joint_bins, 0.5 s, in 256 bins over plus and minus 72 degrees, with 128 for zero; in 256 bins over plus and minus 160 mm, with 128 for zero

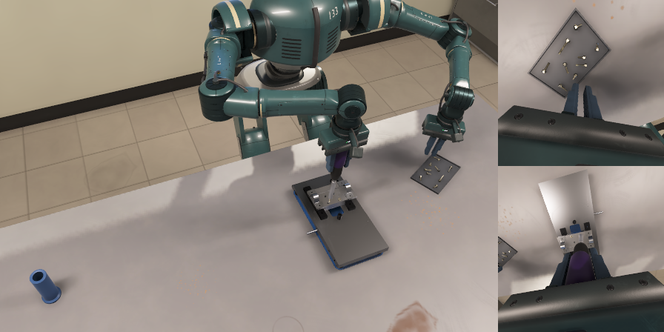R joints 96 25 -88 90 -85 95 -115, 479 -82 229, -1 0 -100, 1 -100 0, 35. L joints 39 65 -50 109 -106 84 2, 404 316 55, 1 -11 -99, -56 -82 9, 11. Torso joints 368. Base. Camera 1119 -560 1091, -62 23 -75, 35 94 0

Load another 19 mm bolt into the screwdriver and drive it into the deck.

128 128 128 128 128 128 128 0 127 126 124 126 118 130 135 26 128 128 128 128
